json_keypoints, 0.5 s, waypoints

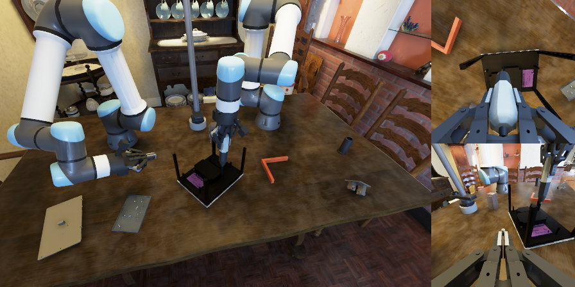R 370 -236 905, -41 86 -30, 91 41 -8, 2. L 423 55 975, -1 -4 -100, 50 -87 2, 32. Camera 957 -89 1446, -74 15 -66, 20 98 0
{"right": {"points": [419.9, -339.4, 940.6, 360.3, -240.6, 905.6, 380.2, -231.6, 904.0]}, "left": {"points": [424.7, 59.0, 1095.0, 436.4, 32.1, 975.7, 410.2, 77.4, 974.4]}}

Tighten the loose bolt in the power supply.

{"right": {"points": [411.1, -323.3, 928.1, 342.5, -224.7, 919.2, 360.3, -214.5, 919.1]}, "left": {"points": [424.7, 59.5, 1091.0, 433.9, 36.3, 971.7, 412.6, 73.1, 970.5]}}
